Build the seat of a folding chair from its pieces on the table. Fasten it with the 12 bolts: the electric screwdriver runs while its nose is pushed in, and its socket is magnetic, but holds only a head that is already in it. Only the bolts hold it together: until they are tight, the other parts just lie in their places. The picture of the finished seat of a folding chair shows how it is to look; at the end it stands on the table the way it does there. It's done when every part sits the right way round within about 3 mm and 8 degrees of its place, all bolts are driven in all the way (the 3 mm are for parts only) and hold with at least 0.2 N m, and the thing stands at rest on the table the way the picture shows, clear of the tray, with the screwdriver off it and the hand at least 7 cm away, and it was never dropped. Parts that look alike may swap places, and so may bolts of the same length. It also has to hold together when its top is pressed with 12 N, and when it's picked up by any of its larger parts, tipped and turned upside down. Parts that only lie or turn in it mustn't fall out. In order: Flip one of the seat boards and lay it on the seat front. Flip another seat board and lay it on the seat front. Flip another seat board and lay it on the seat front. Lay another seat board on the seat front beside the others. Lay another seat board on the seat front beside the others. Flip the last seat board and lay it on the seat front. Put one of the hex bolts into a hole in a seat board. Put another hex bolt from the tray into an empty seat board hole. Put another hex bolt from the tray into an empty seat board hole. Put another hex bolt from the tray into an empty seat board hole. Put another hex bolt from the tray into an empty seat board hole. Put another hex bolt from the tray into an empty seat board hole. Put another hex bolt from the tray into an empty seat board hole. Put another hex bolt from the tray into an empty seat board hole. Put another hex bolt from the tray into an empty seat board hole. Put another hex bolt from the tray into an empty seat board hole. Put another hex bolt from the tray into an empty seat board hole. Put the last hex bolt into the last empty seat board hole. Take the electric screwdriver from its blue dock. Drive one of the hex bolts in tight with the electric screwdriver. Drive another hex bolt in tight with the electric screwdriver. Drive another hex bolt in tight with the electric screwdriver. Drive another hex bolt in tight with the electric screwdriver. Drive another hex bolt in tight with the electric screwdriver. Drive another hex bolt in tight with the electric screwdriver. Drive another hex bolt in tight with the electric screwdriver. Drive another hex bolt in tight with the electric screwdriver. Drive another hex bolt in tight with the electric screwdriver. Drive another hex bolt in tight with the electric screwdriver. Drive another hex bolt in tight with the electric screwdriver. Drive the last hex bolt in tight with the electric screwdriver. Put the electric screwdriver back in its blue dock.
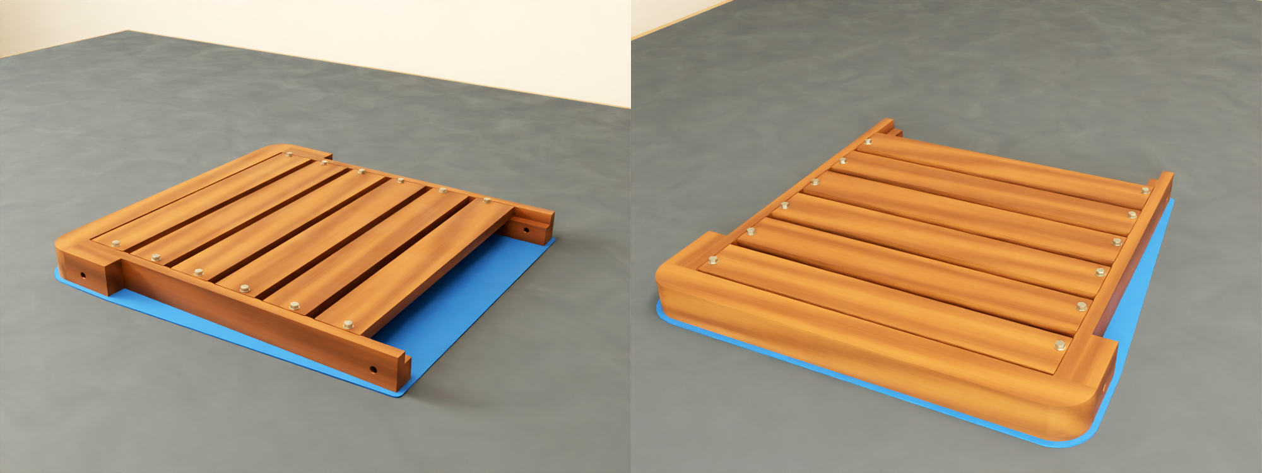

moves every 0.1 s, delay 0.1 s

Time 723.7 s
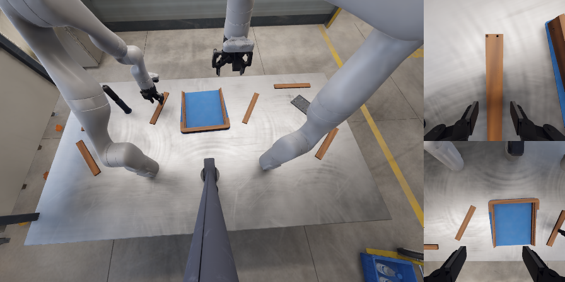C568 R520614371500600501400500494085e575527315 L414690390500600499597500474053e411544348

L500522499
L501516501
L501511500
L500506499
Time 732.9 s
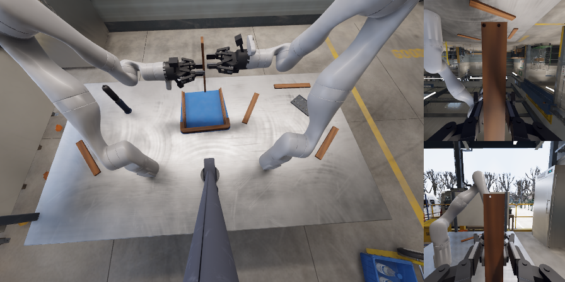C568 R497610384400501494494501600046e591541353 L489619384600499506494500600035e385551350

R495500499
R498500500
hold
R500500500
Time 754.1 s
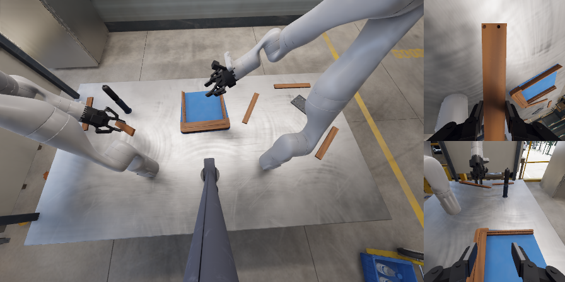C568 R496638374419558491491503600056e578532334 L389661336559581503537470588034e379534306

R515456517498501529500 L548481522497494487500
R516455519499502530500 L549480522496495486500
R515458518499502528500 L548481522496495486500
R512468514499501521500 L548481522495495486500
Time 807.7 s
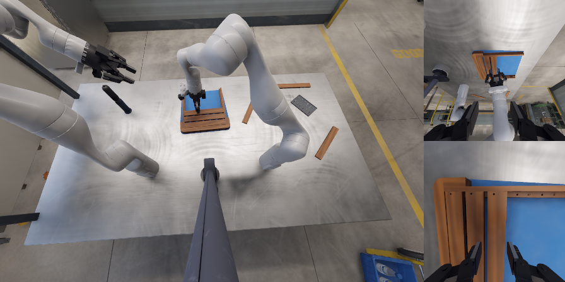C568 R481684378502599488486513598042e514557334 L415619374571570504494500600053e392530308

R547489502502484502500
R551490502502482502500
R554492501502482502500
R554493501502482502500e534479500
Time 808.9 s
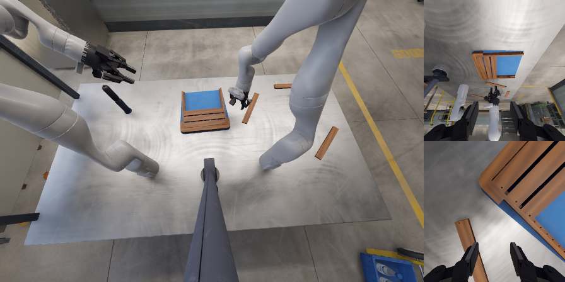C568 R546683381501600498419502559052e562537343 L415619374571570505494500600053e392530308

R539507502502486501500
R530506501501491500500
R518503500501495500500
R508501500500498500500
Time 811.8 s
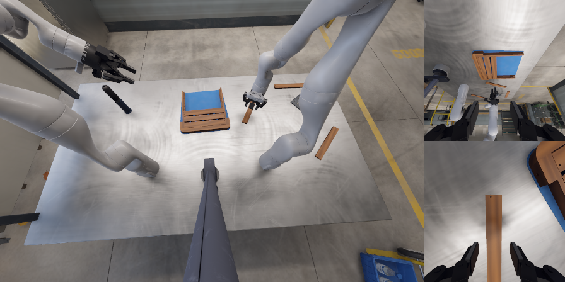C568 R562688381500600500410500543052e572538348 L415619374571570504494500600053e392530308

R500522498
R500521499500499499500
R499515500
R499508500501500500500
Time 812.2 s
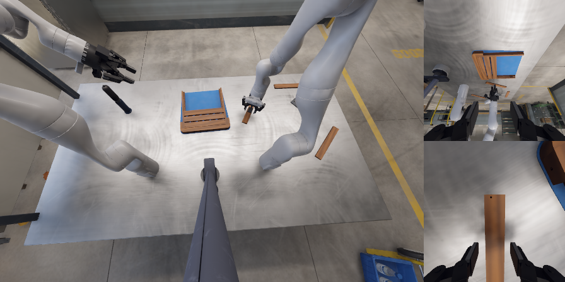C568 R562696381501600500409501542052e569543356 L415619374571570504494500600053e392530308

R500504500
hold
hold
R500499500500500500471
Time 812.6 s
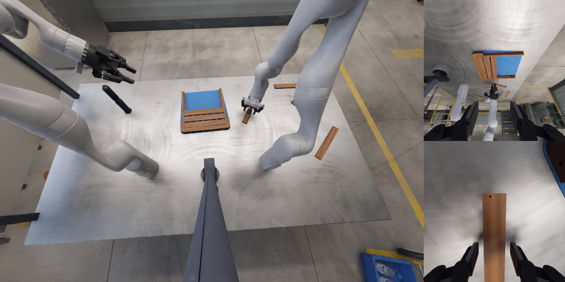C568 R562698381501600501409500542052e569544357 L415619374571570504494500600053e392530308

hold
hold
hold
hold
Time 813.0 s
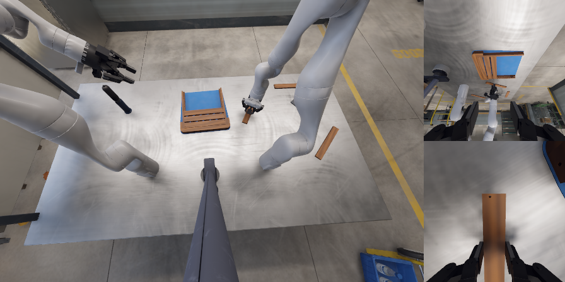C568 R562698381501600501409500542034e569544357 L415619374571570504494500600053e392530308

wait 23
R500498500
R499493500
R497486501
R494476501500502500500
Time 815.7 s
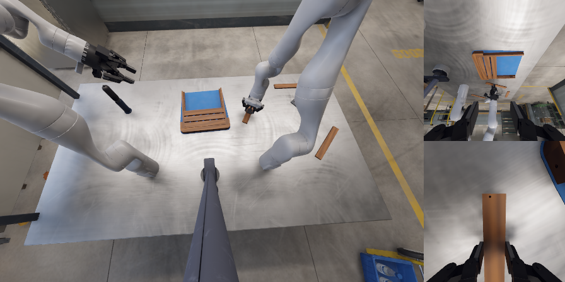C568 R562696381501600501409500542034e569543355 L415619374571570504494500600053e392530308

R485470502499505500500
R472471503499510499500
R461476503498514498500
R455479504498516498500e468498485
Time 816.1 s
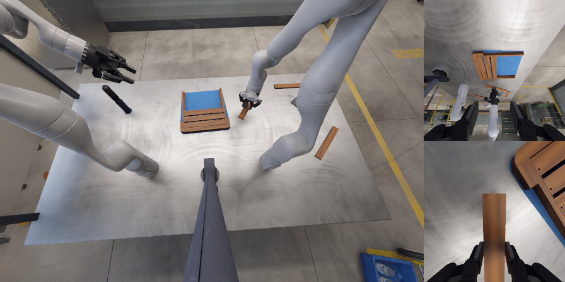C568 R553684381501600500414501552034e568537345 L415619374571570504494500600053e392530308

R454480504498516498500
R453481505498517498500
R452481506499517499500
R451485506499517499500
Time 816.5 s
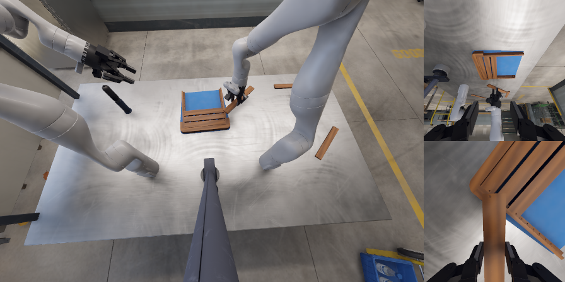C568 R530674384503600496432505573034e553538339 L415619374571570504494500600053e392530308

R450490506499517498500
R450499506498518498500e463516506
R449507505499518498500
R449512504499518497500
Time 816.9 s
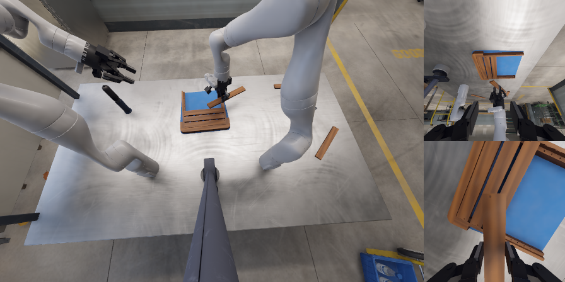C568 R512672386505600494452508587034e543541340 L415619374571570504494500600053e392530308

R448513503499517497500
R448514503499517498500
R450516504499517498500
R457517504500515498500
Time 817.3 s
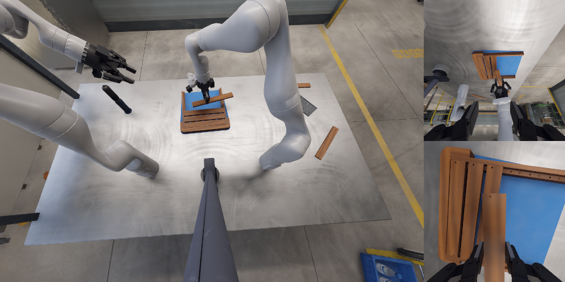C568 R487679387507599490479512597034e522556345 L415619374571570504494500600053e392530308

R467518504500511499500
R481516502500507500500
R492512502
R498506501
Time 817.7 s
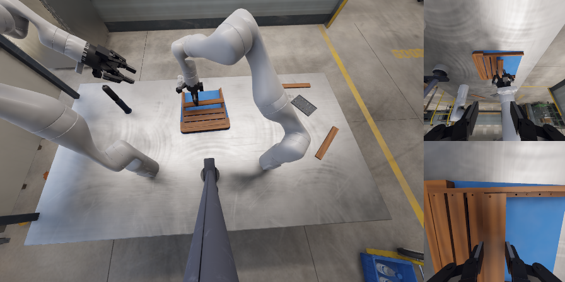C568 R477685388508599488491512599034e515563347 L415619374571570504494500600053e392530308

hold
hold
hold
hold
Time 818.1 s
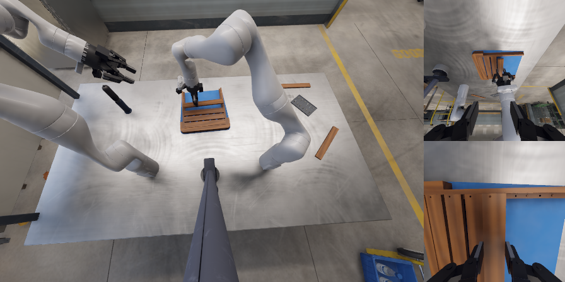C568 R477686388507599489491512599034e515564347 L415619374571570504494500600053e392530308

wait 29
R500501500
R500505501
R500509501
R501512501
R500512501e495506502
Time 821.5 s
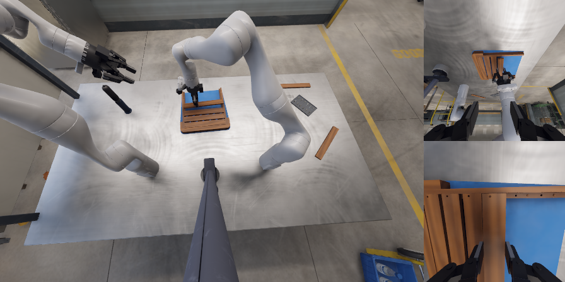C568 R477688389507599489491512599034e514565348 L415619374571570504494500600053e392530308

R499509500
R497504499500500501500
R497500500500500502500
R499501500
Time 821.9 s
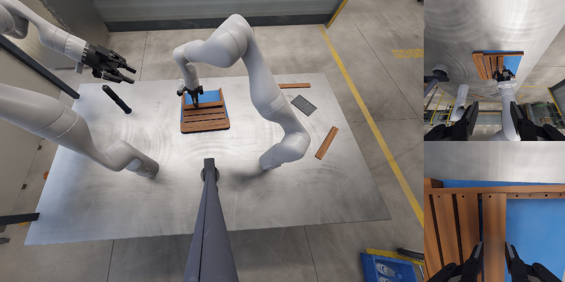C568 R476692389506599489491512599034e513567349 L415619374571570504494500600053e392530308

R500502500500500502500
R500502500500500502500
R500502500500500502500
R500502500
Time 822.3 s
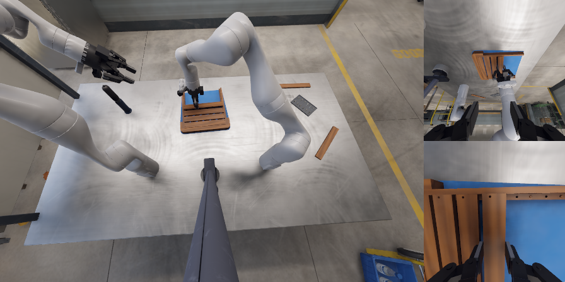C568 R477692389504599488490512599034e514566350 L415619374571570504494500600053e392530308

R500502500
hold
hold
R500501500
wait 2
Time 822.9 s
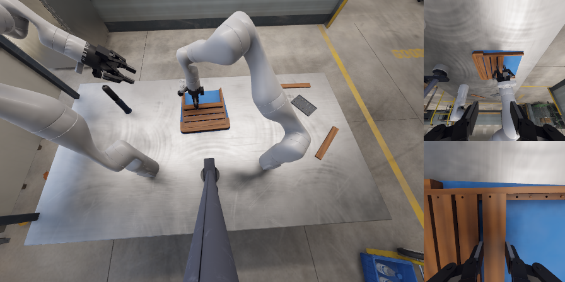C568 R477693389503599488490512599034e515566350 L415619374571570504494500600053e392530308

hold
hold
hold
hold
hold
hold
hold
hold
hold
hold
hold
hold
R500501499
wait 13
R500501500499500500500
hold
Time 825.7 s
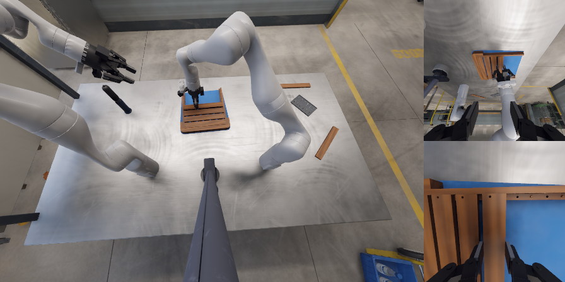C568 R477693389503599488490512599034e514566350 L415619374571570504494500600053e392530308

hold
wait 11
R500501500500500500515
R500501500500500500508
hold
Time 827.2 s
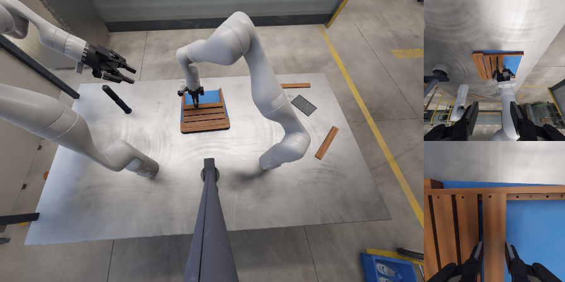C568 R477693389503599488490512599034e514566350 L415619374571570504494500600053e392530308

hold
hold
hold
hold
R500494500
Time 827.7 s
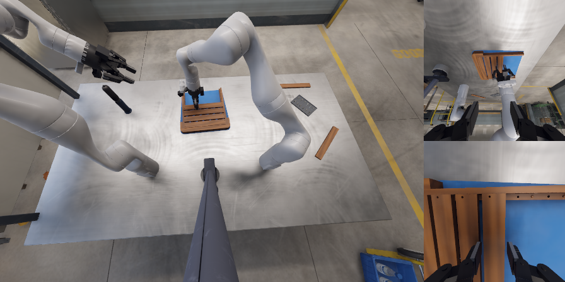C568 R477693389503599488490512599042e514567350 L415619374571570504494500600053e392530308

R501488500
R504481500500501500500
R511478498500503500510
R525480496501508500500
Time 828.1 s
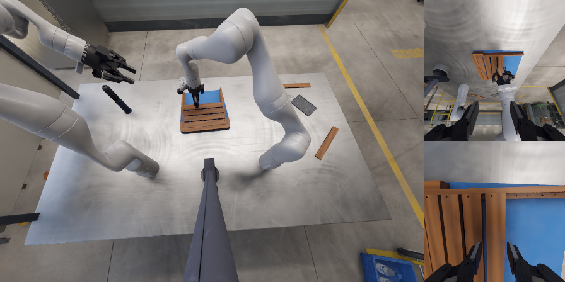C568 R479686388503599488492512599042e518562348 L415619374571570504494500600053e392530308

R538486494501512499500e518476486
R548494493501515498500
R550495493501517498500
R553497492501518498500
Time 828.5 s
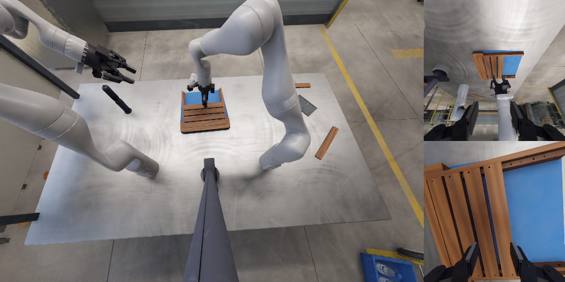C568 R497682385502599489513511599052e526552343 L415619374571570504494500600053e392530308

R554498491501517498500
R553498489501517498500
R553497490501518498500
R553498490501517498500e520486491
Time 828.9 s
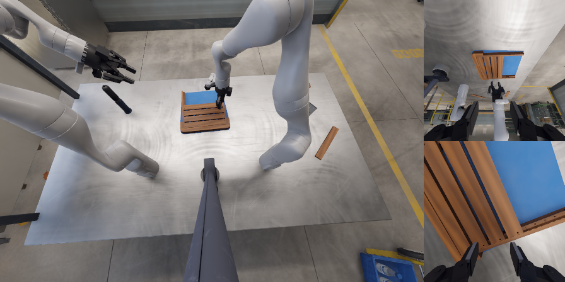C568 R520681381501599490539509592052e537544339 L415619374571570504494500600053e392530308

R554498491501517498500
R554498490501517498500
R554497490501517498500
R554498490501517499500
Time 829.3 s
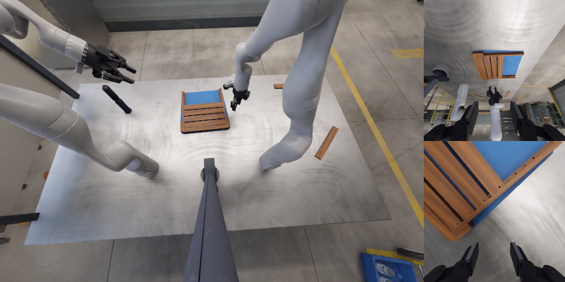C568 R543681377501600491561506579052e547539337 L415619374571570504494500600053e392530308

R554497491501518499500e520492496
R553497491501518498500
R553497492501517498500
R553498492501517498500
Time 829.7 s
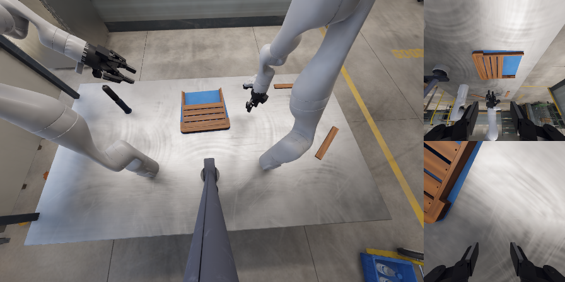C568 R566679374500600493579504561052e556535335 L415619374571570504494500600053e392530308

R554499491501517498500
R554498492501517498500
R554497491501517499500
R553497490501517499500
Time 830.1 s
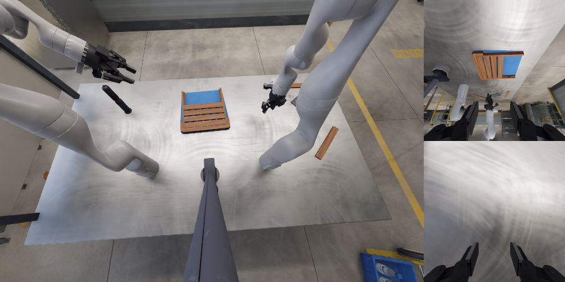C568 R589679370500600494592502538052e566534337 L415619374571570505494500600053e392530308

R553498490501517499500e517501509
R553498491501517499500
R552499490500517498500
R551501487500518498500
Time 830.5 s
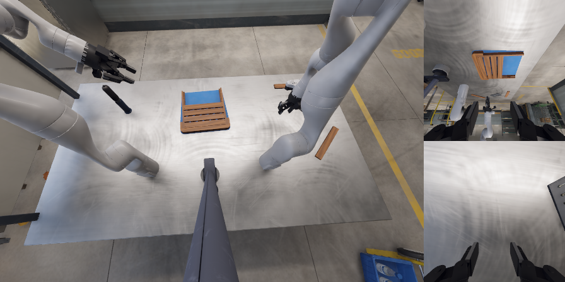C568 R612678366500600495599501514052e575535341 L415619374571570505494500600053e392530308

R550504483501518499500
R550505480501517499500
R548505477501517499500
R548505476501517500500
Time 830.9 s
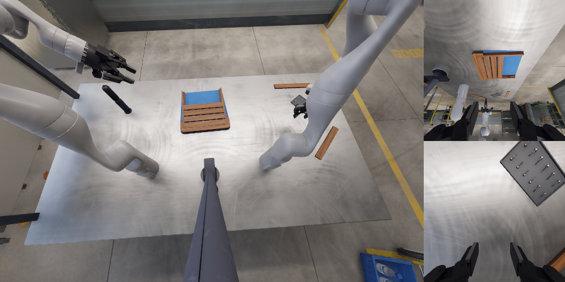C568 R633680357500600496599500488052e587537346 L415619374571570505494500600053e392530308

R550506477501517500500e536511513
R551507478501518499500
R550508478501518499500
R549508478501517500500
